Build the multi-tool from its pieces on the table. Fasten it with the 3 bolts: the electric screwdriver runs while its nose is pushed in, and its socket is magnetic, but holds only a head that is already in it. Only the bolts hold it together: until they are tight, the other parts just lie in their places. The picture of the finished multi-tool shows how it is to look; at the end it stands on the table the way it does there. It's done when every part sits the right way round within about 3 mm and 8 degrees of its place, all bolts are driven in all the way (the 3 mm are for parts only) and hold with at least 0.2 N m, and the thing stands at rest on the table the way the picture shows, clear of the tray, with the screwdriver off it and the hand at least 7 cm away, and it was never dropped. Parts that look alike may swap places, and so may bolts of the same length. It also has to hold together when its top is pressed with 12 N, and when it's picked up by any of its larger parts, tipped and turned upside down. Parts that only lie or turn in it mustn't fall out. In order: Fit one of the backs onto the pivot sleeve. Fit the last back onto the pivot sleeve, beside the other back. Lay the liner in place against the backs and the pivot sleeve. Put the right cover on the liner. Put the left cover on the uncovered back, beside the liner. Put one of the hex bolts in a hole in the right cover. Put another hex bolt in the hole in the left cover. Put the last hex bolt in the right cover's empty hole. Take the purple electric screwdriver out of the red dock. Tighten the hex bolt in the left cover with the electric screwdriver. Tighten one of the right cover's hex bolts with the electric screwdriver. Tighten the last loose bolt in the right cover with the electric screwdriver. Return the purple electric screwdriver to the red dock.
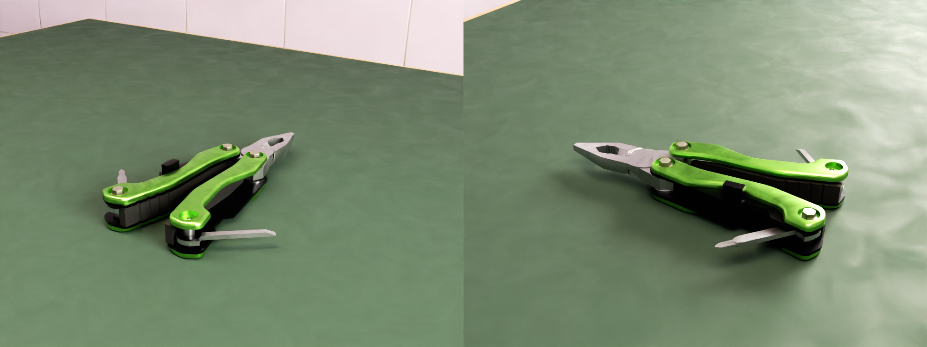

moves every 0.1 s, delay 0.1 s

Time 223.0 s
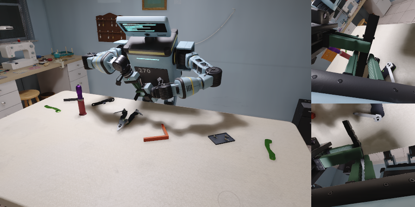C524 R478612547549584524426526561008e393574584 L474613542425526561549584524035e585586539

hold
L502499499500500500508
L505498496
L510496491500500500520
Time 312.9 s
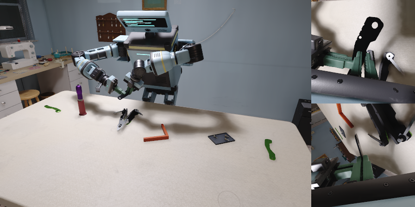C524 R453619547581550471462584540002e361577623 L458617553463584540582550472007e553552534

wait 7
R500500500500501500516
hold
R500500500500500500500
R500500500
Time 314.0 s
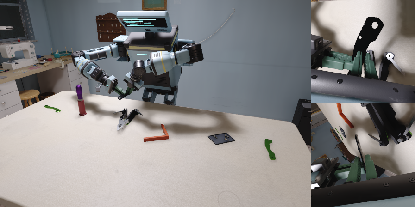C524 R453618547581550471463584540018e361577623 L458617553463584540582550472007e553552534

R500500500500500500512
R497498501
R493496502500500500528
R486491504
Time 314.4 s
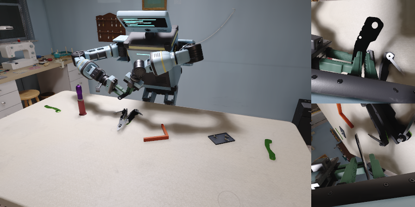C524 R452618547581550471463584540037e360577624 L458617553463584540582550472007e553552534

R478487507500500500526
R478487507
R485490505
R492494502
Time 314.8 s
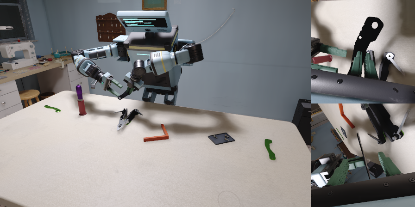C524 R443613550581550471463584540070e357575631 L458617553463584540582550472007e553552534

hold
hold
hold
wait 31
R500501501501500500504 L502500498499500499500
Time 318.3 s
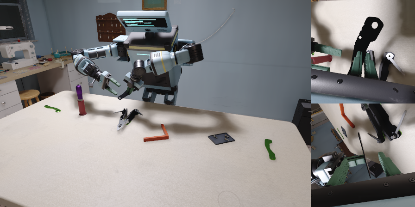C524 R442612550581550471463584540070e357575632 L458617553463584540582550472007e553552534

R499503502503502500500 L505502493497499495500
R499507504507504499511 L510505486493496491500
R498513508514508499500 L517508476488493485500
R497517511519511500511 L524511469485490480500
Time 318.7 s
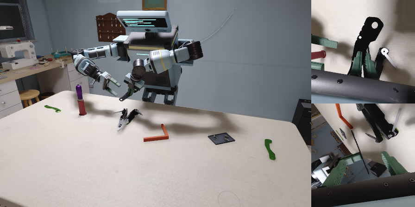C524 R442615552580553472467578552085e357574632 L463619546473592529589535473007e551546535

R496519512520513500500e498490503 L524512467482489479500e479470510
R496520512521514499511 L522514469482489480500
R495520512521515500500 L518517474486492485500
R496519511518513500503 L514520482491495491500
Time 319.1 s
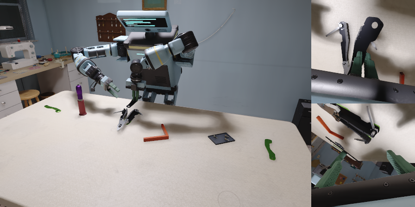C524 R440624558575561473481558579107e356571634 L472625534497600504598504482007e543537538

R498513508512509500500 L508520490496498496500
R499508505507506500500 L504517495e494505499
R499503502503503500500 L501509499
hold
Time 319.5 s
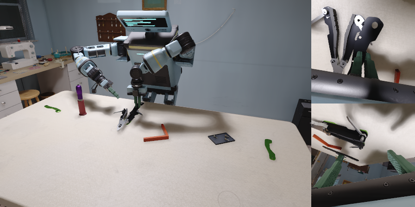C524 R439628560572564474490548587110e356570634 L474632530500600500599500484007e540539538

hold
hold
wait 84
L496502500
L491506501
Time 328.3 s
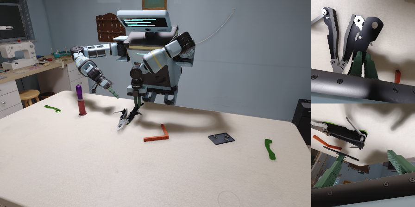C524 R439628560572564474489548587110e356570634 L474632531500600500599500484007e540539538

L485510502
L480513503500499501500
L483514503
L490513502
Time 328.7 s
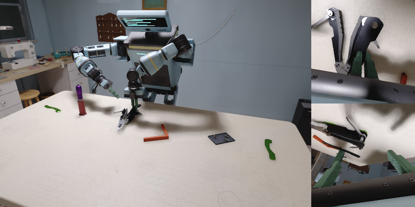C524 R439628560572564474489548587110e356570634 L467637532500600501599500485007e533544538

L496512501
L499510501
L500508501
L500505501
